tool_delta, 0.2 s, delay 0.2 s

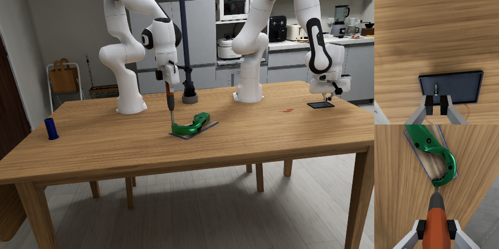R -96 300 1148, 1 100 0, 34 0 -94, 31. L 725 476 1382, -1 100 0, -100 -1 1, 10. Camera 519, -3 38 92, 100 7 0

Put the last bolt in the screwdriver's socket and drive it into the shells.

R534494444500500500469 L499499524500500499500
